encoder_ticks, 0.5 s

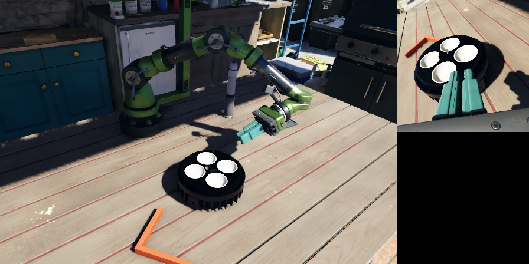R joints -40 57 -5 67 -91 139 -84, 398 138 124, -17 -90 -41, -96 24 -11, 8. Camera 861 -393 590, -66 51 -55, 59 80 4
1589,2696,1989,2808,1018,3628,1093,8

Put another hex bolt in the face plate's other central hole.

1626,2644,2030,2983,947,3470,1065,0
